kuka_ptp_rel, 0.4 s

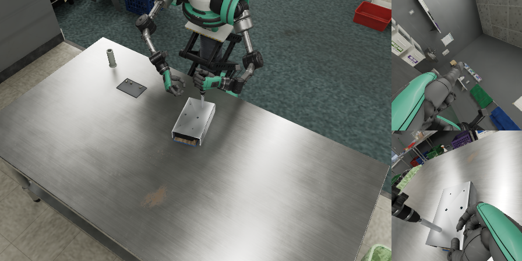R joints 79 4 -68 64 83 -41 59, 594 225 133, -35 83 -43, 93 25 -27, 7, tips 17 31 107, 18 63 108, 7 44 74, -10 40 66, -21 39 59. L joints 37 38 5 82 129 -64 13, 584 274 280, -9 -99 14, -98 6 -19, 0, tips 67 -95 80, 21 -44 77, 5 -41 75, -11 -38 72, -27 -40 72. Torso joints 170. Base. Camera 1612 971 1349, -53 -35 -77, -55 83 -1

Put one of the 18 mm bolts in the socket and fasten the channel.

R: PTP_REL {A1 0.01, A2 0.10, A3 -0.02, A4 0.19, A5 -0.08, A6 0.01, A7 0.15}
L: PTP_REL {A1 1.19, A2 -5.90, A3 5.87, A4 0.73, A5 -8.58, A6 -3.91, A7 4.46}
